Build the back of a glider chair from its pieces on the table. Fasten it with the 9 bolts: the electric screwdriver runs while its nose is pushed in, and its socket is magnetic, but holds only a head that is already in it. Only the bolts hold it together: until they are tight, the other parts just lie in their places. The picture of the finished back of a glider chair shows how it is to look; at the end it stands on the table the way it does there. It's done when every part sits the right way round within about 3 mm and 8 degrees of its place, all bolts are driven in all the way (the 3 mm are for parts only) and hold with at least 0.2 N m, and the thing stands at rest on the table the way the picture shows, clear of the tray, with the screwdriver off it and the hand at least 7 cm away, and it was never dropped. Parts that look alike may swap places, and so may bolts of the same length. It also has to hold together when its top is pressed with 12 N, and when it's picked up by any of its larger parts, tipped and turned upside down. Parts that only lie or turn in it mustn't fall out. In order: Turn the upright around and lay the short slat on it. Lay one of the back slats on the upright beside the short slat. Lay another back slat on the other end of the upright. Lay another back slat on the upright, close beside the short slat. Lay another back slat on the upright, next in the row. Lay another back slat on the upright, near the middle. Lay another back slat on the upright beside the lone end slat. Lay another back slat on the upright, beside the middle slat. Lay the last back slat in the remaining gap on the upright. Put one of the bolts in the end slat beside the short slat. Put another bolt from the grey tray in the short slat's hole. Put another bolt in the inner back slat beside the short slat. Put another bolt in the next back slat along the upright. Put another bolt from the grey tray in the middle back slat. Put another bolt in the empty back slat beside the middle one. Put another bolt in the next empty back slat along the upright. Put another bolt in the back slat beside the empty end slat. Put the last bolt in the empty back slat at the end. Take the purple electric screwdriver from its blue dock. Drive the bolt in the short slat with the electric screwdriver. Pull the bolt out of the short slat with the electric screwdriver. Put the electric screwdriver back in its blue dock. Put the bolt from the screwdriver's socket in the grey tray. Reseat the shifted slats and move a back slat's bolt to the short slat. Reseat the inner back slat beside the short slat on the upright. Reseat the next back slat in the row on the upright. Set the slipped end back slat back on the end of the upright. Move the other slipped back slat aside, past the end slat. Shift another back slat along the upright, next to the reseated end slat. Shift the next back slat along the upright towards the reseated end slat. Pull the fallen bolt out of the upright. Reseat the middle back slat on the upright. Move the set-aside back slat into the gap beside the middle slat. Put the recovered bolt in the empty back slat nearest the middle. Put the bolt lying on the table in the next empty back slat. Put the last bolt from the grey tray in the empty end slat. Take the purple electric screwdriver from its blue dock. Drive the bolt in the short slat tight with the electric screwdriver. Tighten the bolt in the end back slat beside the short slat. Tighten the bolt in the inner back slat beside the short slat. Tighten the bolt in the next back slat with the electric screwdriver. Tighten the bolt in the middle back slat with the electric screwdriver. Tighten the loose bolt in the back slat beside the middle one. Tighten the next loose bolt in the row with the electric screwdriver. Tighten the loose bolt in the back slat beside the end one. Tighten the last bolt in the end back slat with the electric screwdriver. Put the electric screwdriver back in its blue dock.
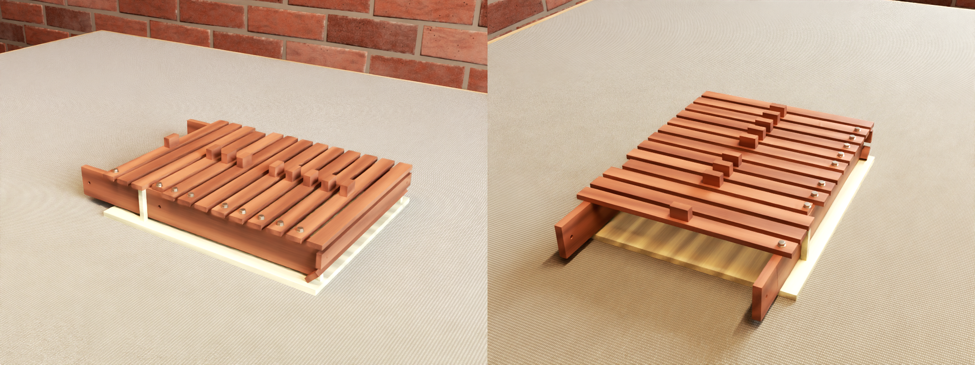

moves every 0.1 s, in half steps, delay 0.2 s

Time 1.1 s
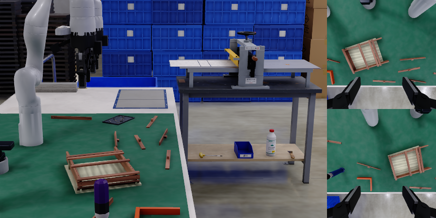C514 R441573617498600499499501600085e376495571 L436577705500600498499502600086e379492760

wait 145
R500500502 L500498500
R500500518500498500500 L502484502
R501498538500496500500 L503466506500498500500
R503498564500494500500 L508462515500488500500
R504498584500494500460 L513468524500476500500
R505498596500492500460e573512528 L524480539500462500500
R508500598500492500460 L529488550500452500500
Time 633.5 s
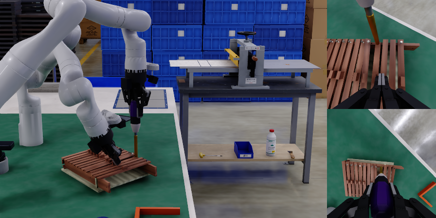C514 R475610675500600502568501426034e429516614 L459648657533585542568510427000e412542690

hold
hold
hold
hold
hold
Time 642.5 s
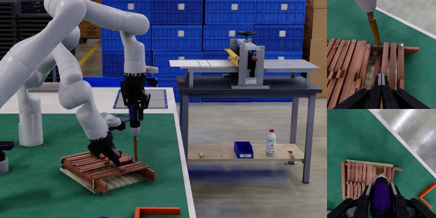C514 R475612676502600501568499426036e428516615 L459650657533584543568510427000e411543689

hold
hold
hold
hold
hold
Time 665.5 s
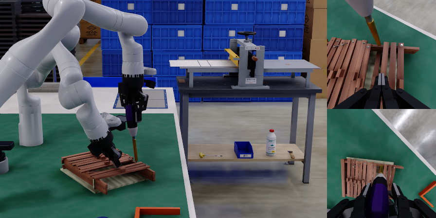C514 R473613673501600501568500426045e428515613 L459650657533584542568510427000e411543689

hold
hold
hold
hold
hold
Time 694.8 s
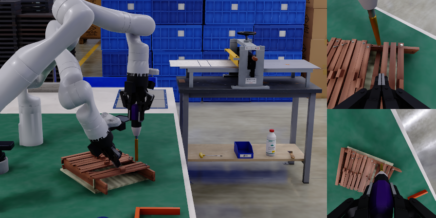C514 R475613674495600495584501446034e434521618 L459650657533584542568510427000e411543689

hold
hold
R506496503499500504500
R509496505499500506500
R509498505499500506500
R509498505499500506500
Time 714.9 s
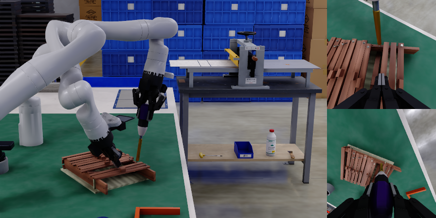C514 R483613678479596484583509446033e439540643 L459650657533584542568509427000e411543689

hold
hold
hold
hold
hold
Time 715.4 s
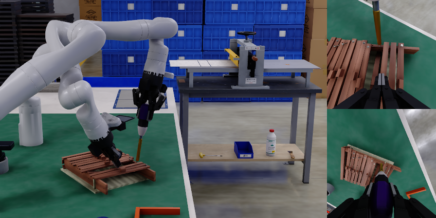C514 R483613678479596484583509446034e439540643 L459650657533584542568509427000e411543689

hold
hold
hold
hold
hold
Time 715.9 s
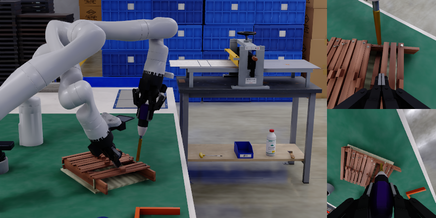C514 R483613678479596484583509446034e439540643 L459650657533584542568509427000e411543689

hold
hold
hold
hold
hold
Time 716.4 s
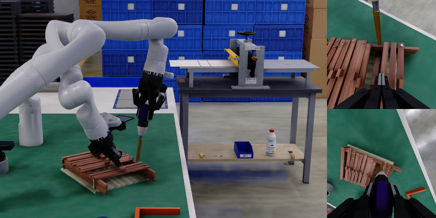C514 R483613678479596484583509446034e439540643 L459650657533584542568509427000e411543689

hold
hold
hold
hold
hold
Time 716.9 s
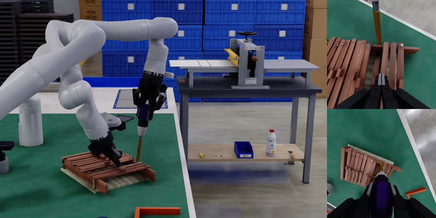C514 R483613678479596484583509446034e439540643 L459650657533584542568509427000e411543689

hold
hold
R498500500
hold
hold
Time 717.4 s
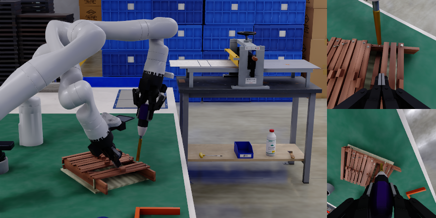C514 R483613678479596484583509446034e439540643 L459650657533584542568509427000e411543689

hold
hold
R500500500
hold
hold
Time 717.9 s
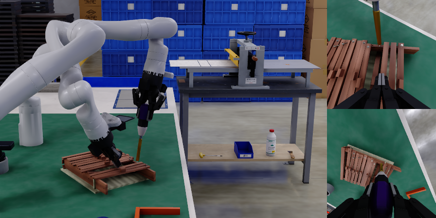C514 R483613678479597484583509446034e439539643 L459650657533584542568509427000e411543689

hold
hold
hold
hold
hold
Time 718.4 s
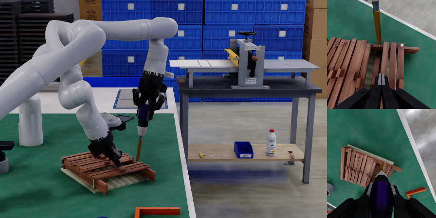C514 R483613678479597484583509446034e439540643 L459650657533584542568509427000e411543689

hold
hold
hold
R498498500
R494498499502502502500
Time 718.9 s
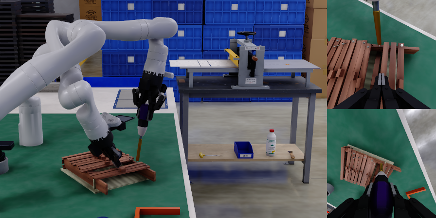C514 R483613678479597484583509446034e439540643 L459650657533584542568509427000e411543689

R492496497504502499500
R492496497504500499500
R494496497504500499500
R494496499504500499500
R496500499
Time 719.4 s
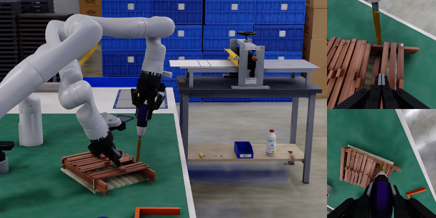C514 R482613678481597486583508445034e437535640 L459650657533584542568509427000e411543689

R498498500
R498498500
hold
hold
hold
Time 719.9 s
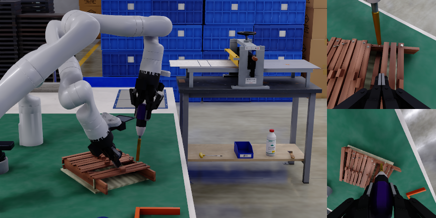C514 R481613677483598487584507446033e435532638 L459650657533584542568509427000e411543689

hold
hold
hold
hold
hold
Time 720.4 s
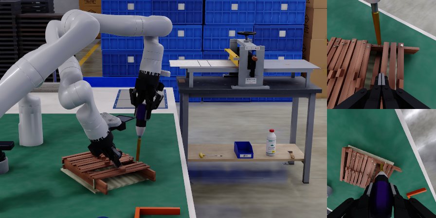C514 R481613677483598488583508445033e435532638 L459650657533584542568509427000e411543689

hold
hold
hold
hold
R498500500
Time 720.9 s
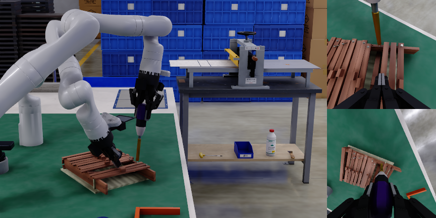C514 R481613677483598487584507446034e435531638 L459650657533584542568509427000e411543689

R500498500
R498500500
R498498500
hold
hold
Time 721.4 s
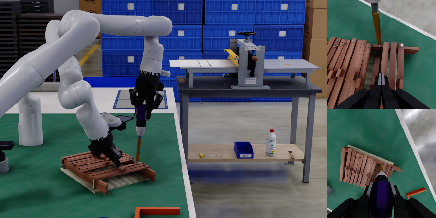C514 R481613677483598487584507446034e435532638 L459650657533584542568509427000e411543689

hold
hold
R495500497502500500500
R493498495504500497500
R491500495504500497500
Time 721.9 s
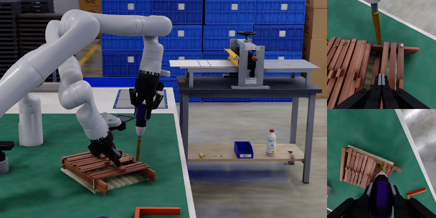C514 R481612677483598487584507446033e435532638 L459650657533584542568509427000e411543689

R492500497504500497500
R491500495504500497500
R494500497504502499500
R494500499
hold
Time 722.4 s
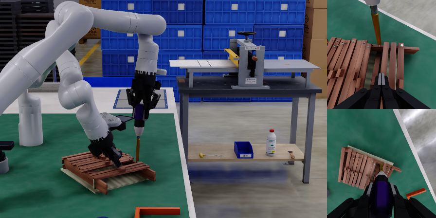C514 R479612676487599490584505446034e431525634 L459650657533584542568509427000e411543689

hold
hold
hold
hold
hold
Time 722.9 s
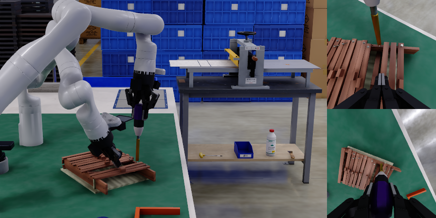C514 R478612676489599491584504445034e430523633 L459650657533584542568509427000e411543689

R500504500
R498500500
hold
hold
hold
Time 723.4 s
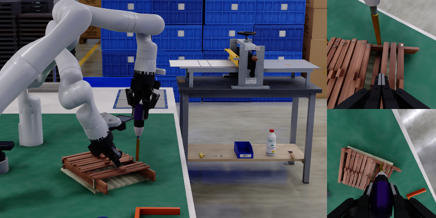C514 R479612676489599490584504445034e430524633 L459650657533584542568509427000e411543689

hold
R498502500503500504500
hold
R498502500
R496504501
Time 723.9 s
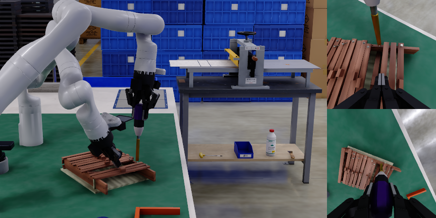C514 R479612676489599491584504445034e430523633 L459650657533584542568509427000e411543689

R494502499502500502500
R492500497504500499500
R491500495504500497500
R491500495504500497500
R493500495504500499500
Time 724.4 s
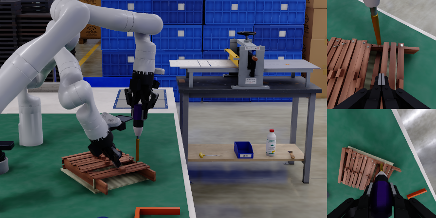C514 R478612675490599492584504446034e428521631 L459650657533584542568509427000e411543689

R495502495504500499500
hold
hold
hold
hold
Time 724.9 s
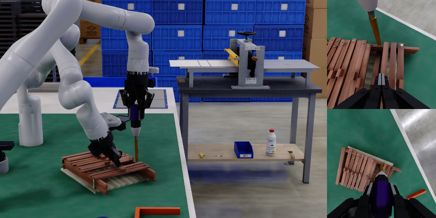C514 R475612675495600494584501446034e424516628 L459650657533584542568509427000e411543689

hold
hold
hold
hold
hold
hold
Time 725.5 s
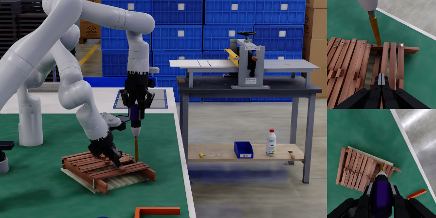C514 R475612675495600494584501446034e424516628 L459650657533584542568509427000e411543689

hold
hold
hold
hold
hold
hold
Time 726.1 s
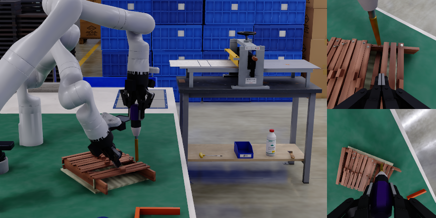C514 R475612675495600494584501446034e424516628 L459650657533584542568509427000e411543689

hold
R500502498502502502500
R497500494504502499500
R497500494504500499500
R497502494504500499500
R494502497504500497500
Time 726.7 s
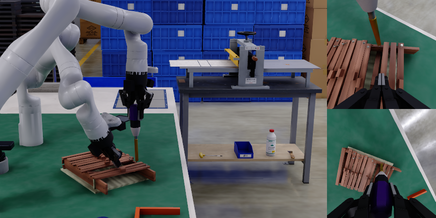C514 R475612674497600495584500446033e423515627 L459650657533584542568509427000e411543689

R493502495503500495500
R496502499
R498502498502500500500
hold
R500502500
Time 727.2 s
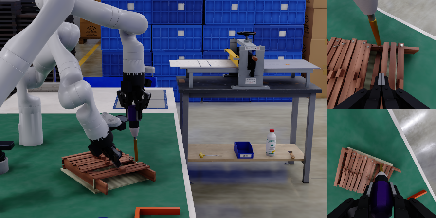C514 R474612673500600498584498446034e419511624 L459650657533584542568509427000e411543689

hold
hold
hold
hold
hold
